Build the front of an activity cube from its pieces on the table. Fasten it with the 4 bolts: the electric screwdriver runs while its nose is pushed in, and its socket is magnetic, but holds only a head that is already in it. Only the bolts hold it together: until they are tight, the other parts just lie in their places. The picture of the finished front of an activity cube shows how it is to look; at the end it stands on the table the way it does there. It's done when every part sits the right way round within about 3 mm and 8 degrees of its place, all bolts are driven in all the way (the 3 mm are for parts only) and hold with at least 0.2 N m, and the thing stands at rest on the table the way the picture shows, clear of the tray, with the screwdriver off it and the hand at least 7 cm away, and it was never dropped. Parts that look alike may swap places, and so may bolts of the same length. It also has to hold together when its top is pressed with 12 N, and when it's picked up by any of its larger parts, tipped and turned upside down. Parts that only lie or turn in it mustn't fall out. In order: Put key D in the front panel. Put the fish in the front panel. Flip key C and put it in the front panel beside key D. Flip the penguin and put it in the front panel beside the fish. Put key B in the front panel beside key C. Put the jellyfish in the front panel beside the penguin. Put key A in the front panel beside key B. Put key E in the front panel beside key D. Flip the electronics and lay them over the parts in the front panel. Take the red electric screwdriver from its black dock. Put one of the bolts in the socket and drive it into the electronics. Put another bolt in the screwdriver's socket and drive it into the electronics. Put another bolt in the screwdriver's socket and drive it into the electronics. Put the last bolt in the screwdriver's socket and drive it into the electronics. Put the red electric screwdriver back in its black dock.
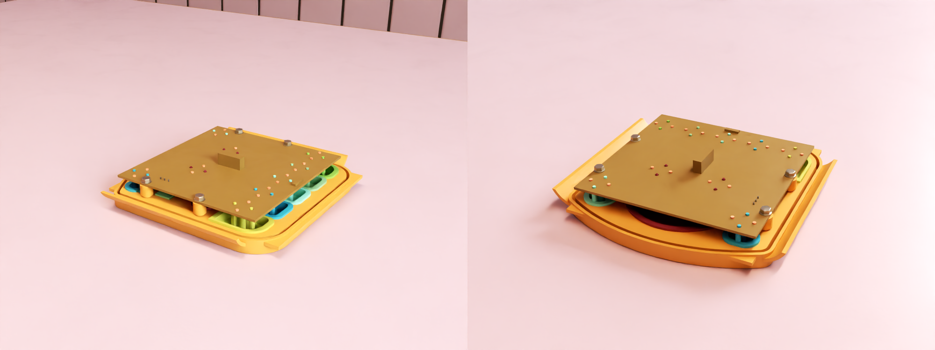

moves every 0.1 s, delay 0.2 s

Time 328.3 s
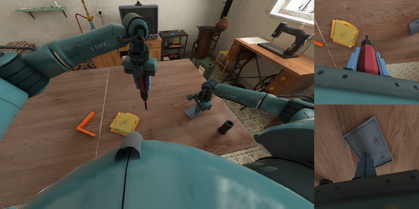C551 R564641351499600500471500596002e610565294 L484578337500600500599500485034e420535300

R449488490497505526500
R445491489497505527500
R443491489497505528500
R446491490497505528500
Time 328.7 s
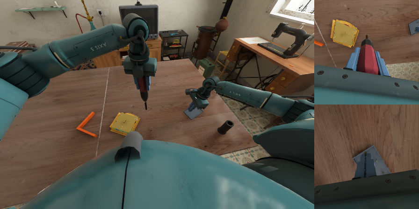C551 R548634348470595498478495597002e611566292 L484578337500600500599500485034e420535300

R446491490496505529500
R446491491495505528500
R446491491495504527500
R448491491496504527500
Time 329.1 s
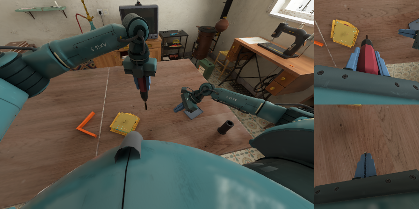C551 R523630343433575497488493599002e609573290 L484578337500600500599500485034e420535300

R454492492496503524500
R461493493496502519500
R468494495497502514500
R472495496498502510500
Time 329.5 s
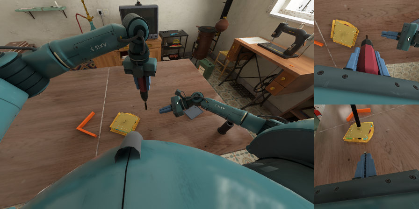C551 R501626339410543497495497600002e600586287 L484578337500600500599500485034e420535300

R475496497499501506500
R480497498
R486498499
R494499500
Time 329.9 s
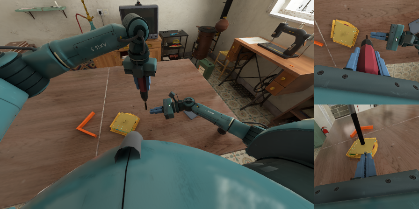C551 R488623338404528498498500600002e591593285 L484578337500600500599500485034e420535300

hold
R500500500
hold
hold
hold
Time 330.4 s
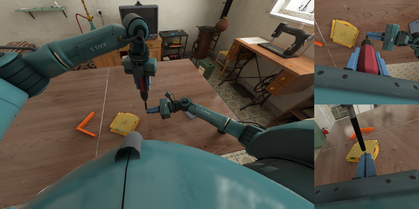C551 R484623338404528498498500600002e589594286 L484578337500600500599500485034e420535299

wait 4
L500499500
L500500500
L500501500
L500502500
L500502500
L500502500
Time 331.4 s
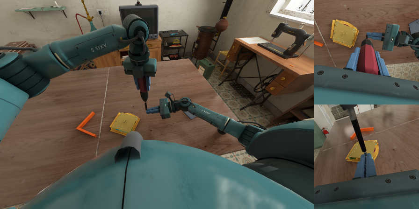C551 R484623338404528498498500600002e589594286 L484578337500600500599500485034e420535300

L500501500
L499501500
L499502500
L500502500
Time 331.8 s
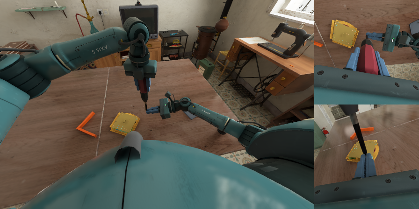C551 R484623338404528498498500600002e589594286 L484580337500600500599500485034e420536300

R500498500
hold
hold
hold
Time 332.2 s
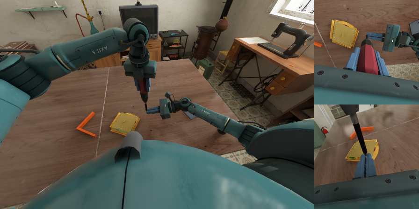C551 R484623338404528498498500600002e589594287 L484580338500600500599500485034e420537299

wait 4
L500502499
L500503499
L500504500
L500504500
hold
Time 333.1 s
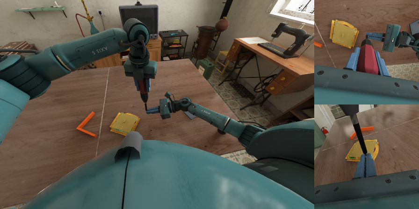C551 R484623337404528498498500600002e589594287 L484580337500600500599500485034e420537299

L499504499
hold
hold
hold
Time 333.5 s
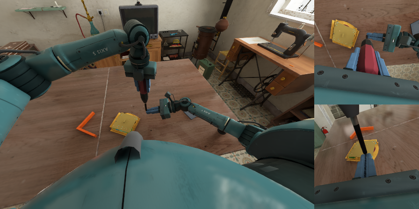C551 R484623338404528498498500600002e589594287 L484581337499600500599501485034e420537299

hold
hold
Le499498500
R500498500500500503500
R499498500500500507500
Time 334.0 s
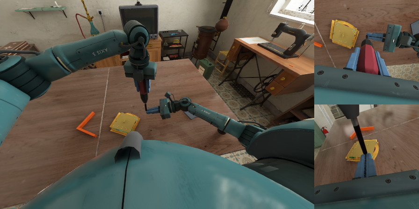C551 R484623338404528498498500600002e589594287 L484581337499600500599501485034e420537299

R498498500500500511500
R498497499500500514500
R498497499500500514500
R497497499500500514500 L501502500
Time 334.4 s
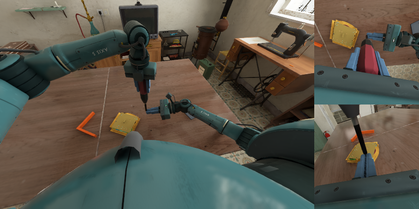C551 R484623338402520498498500600002e587597284 L484581337499600500599501485034e420536299

R497498500500500512500
hold
R499499499500500502500
R500501499
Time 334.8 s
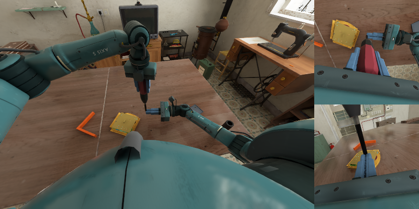C551 R483623338400501498498500600002e580602280 L484582337498600500599502486034e420536299

R500502499
hold
hold
hold
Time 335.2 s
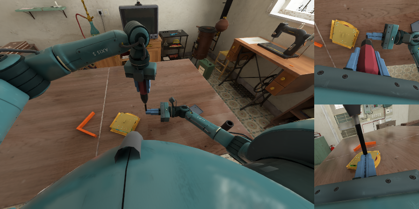C551 R483624338400499498498500600001e579603279 L484582337499600500599501485034e420536299

hold
hold
hold
hold
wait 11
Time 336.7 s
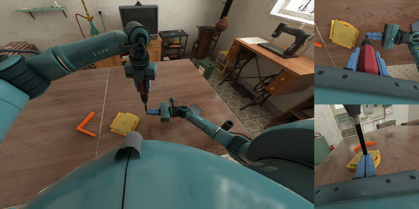C551 R483624337400500498498500600001e579603279 L484582337499600500599501485034e420536299

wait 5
R499500500
R499501500
R500501500
R500501500500500500514
R500501500500500500507
hold
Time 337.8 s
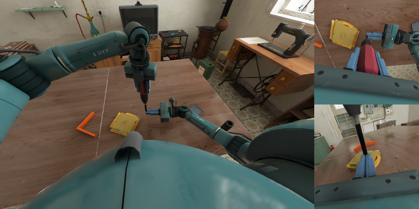C551 R483624337400499498498500600001e579603279 L484582337499600500599501485034e420537299

hold
hold
R500501500500500500497 L496497499
L490494499
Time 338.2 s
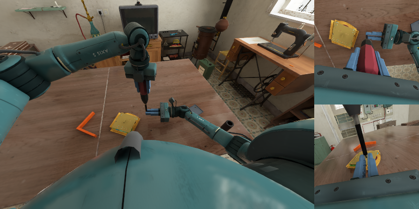C551 R483624337400499498498500600007e579603279 L484582337500600500599500485034e420537299

R497502500500500497506 L481496500
R492504500500500494500 L470500502
R482504500500500490500 L463505504
R472507501500500485500 L458510506
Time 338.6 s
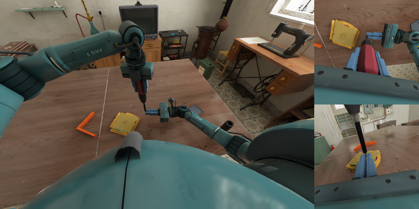C551 R482625337400501498498500600006e578603280 L480582337501600500599499485034e416537298

R464509500501500481500 L455512507
R458510500501500478500 L454512507
R460510500500500478500 L457511506500500500500
R466510501500500481494 L460511504
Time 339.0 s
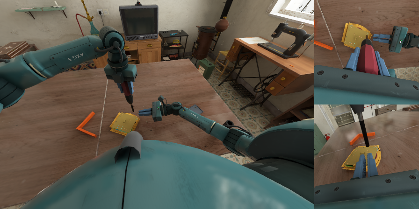C551 R470628338402522498497500600006e576599288 L462586340500600500599500485034e404539293

R475509501501501485500 L468509503
R482507501501501489500 L477507503
R487507501500500492500 L485508502500500500500
R490508500500500494500 L490509501
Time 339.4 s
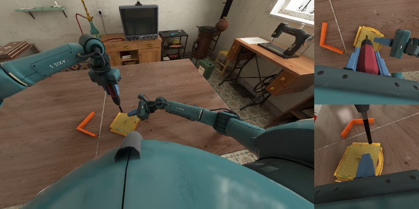C551 R455632338412548498498500600000e567590302 L445591342500600500599500485034e395541286

R493510500500500496500 L494510501
R496511500500500498500 L498509501
R499512500 L500507500
R500510499500500499500
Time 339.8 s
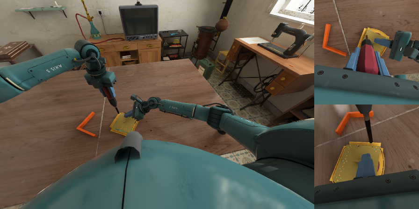C551 R450636338417556498498500600000e561588305 L440596342500600500599500485034e392543284

R500507500
hold
R502508499
hold
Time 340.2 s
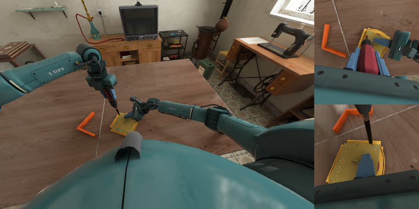C551 R449638339417556498498499600000e559589305 L440598343500600500599500485034e392545284

hold
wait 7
L500500501
L500501501
L499502501
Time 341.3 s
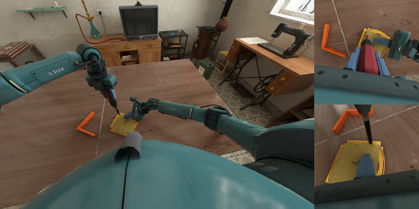C551 R449638339417556499498499600000e559589305 L440598343500600500599500485034e392544284

L499501501
L499501501
hold
L500501501
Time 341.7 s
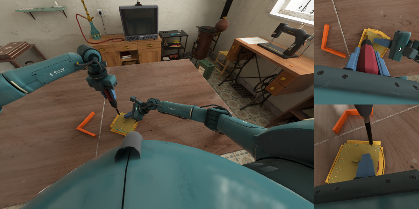C551 R449638339417556499498499600000e559589305 L439599343500600500599500485034e392545284

L500501501
L500501500
L499501500
L499501501
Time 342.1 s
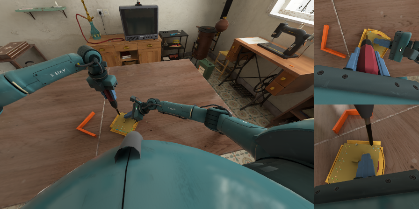C551 R449638339417556499498499600000e559589305 L439600343500600500599500485034e392545284

L499501501
L500501501
hold
L500501501
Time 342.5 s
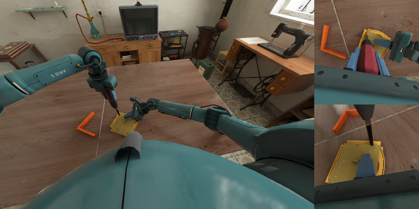C551 R449638339417556499498499600000e559589305 L439601343500600500599500485034e392546284

hold
hold
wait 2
Le500508499
hold
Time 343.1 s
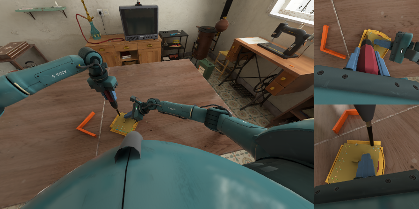C551 R449638339417556499498499600000e559589305 L439601343500600500599500485034e393546284

hold
hold
hold
hold
hold
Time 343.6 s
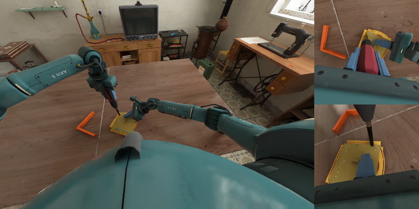C551 R449638339417556499498499600000e559589305 L439600343500600500599500485034e393547284

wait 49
L499499500
L498495499
L496490497
L490486493
L484483488
L478480482
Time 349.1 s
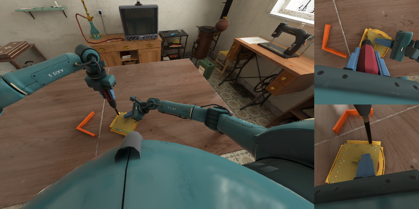C551 R449638339417556499498499600000e559589305 L438598342500600500599500485034e392547283

L474480478
L472479477
L472479478
L475482480
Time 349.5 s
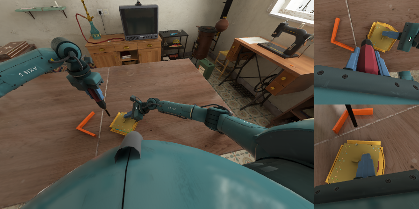C551 R449638339417556499498499600000e559589305 L428589334500600500599500485034e383543276

L479484483
L484488488
L489492492
L495496496
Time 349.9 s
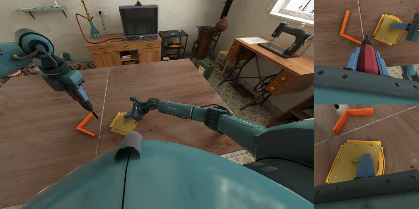C551 R449638339417556499498499600000e559589305 L418582325500600500599500485034e376540265

hold
L500499501
hold
hold
hold
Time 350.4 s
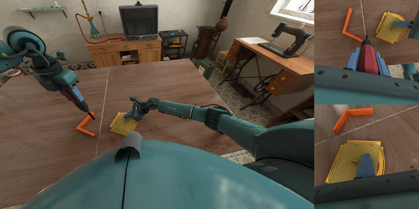C551 R449638339417556499498499600000e559589305 L415581323500600500599500485034e374539262

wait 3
R503507499
R503502499
R505495499499500496514e504489507
R513487498500500490508
R523481497500499482500
R536483496500499474500
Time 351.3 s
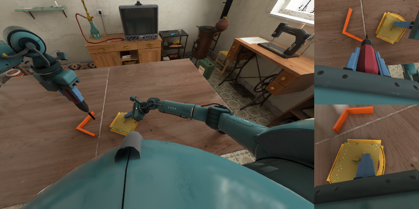C551 R450637338419558498498500600000e560587306 L416581323500600500599500485034e374539262

R544486496501500469500
R548488496501500466500
R549487496500500465500
R546486496500500467500
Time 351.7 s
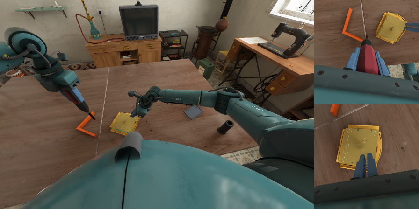C551 R465631336444583498497500600006e566572315 L416582323500600500599500485034e374540262

R540487496500500472500
R530490496500500479500
R519493496500500486500
R510497497499499492500
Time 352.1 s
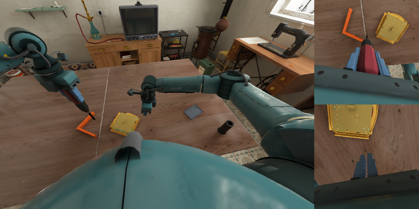C551 R484625335488599500498500600006e564559321 L416582323500600500599500485034e374540262

hold
R501500500500500499500
hold
hold
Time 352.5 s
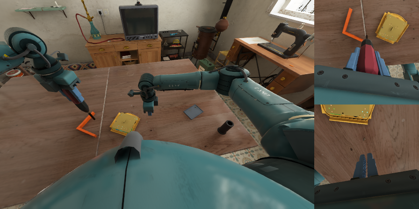C551 R490623334501600499498501600006e562556322 L416582323500600500599500485034e374540262

R499500499
hold
hold
hold
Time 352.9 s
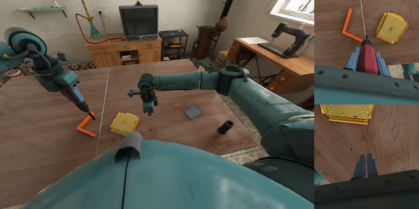C551 R489623334501600500498501600006e562556322 L416582323500600500599500485034e374540262

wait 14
R500502499500504500500
R499505499500510500500
R497509498500519500500
R495513497500526501500
R494515497501531501500
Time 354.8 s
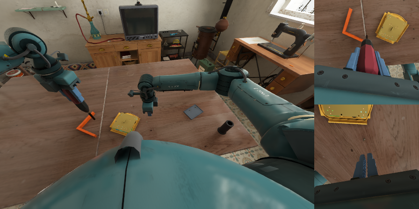C551 R489624334501600499505501600006e562557322 L416582323500600500599500485034e374540262

R495516496501534500500
R495517496500534500500
R494518496500534501500
R494516497501533501500
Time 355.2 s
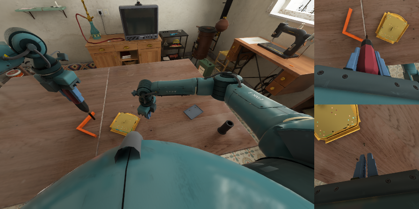C551 R487631332501600499549500587006e560563320 L416582323500600500599500485034e374540262

R495514497501531500500
R496511497500524500500
R498507498500515500500
R500504500500508500500
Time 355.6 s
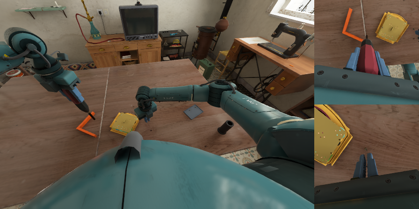C551 R484638331500600500584500554006e557569318 L416582323500600500599500485034e374540262

hold
R500500499
hold
hold
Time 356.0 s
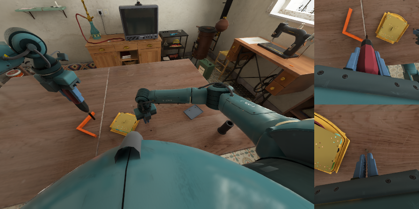C551 R484640331500600499591501540006e557570317 L416582323500600500599500485034e374540262

hold
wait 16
R501500500500496500500
R501500501500490500500
R502499502501483500500
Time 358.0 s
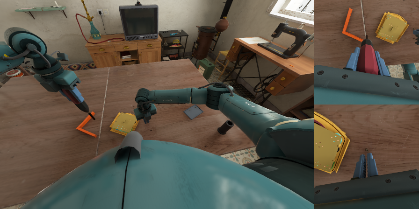C551 R484640330500600499591501541006e557570317 L416582323500600500599500485034e374540262

R503499502501476500500
R503500502500473500500
R503500502500474500500
R502500501500480500500
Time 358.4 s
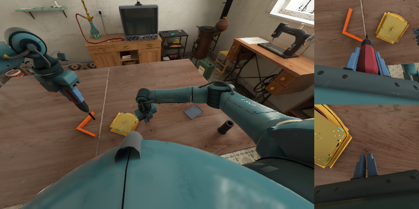C551 R485640331500600500579500562006e557569318 L416582323500600500599500485034e374540262

R501499501500486501500
R501500501500492500500
R501500500500497500500
hold
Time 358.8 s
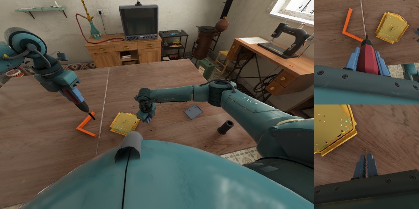C551 R485640332499600500556500583006e558567319 L416582323500600500599500485034e374540262

hold
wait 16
R500501500
R500502500500501500500
R500504500500502500500
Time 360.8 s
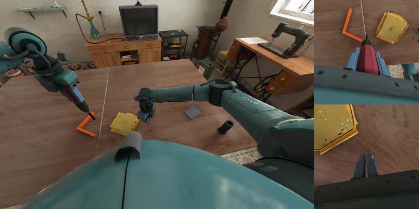C551 R486640332499600500553500585006e558567319 L416582323500600500599500485034e374540262

R500504500500503500500
R500504499500503500500
R500503499500502500500
R500504500500501500500
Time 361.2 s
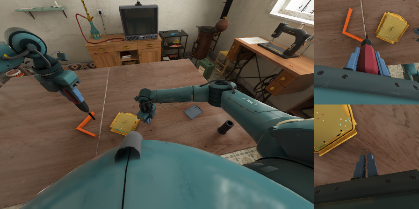C551 R486641332499600500556500583006e558568318 L416582323500600500599500485034e374540262

R500505500500501500500
R500506499
R500505499
R500505500
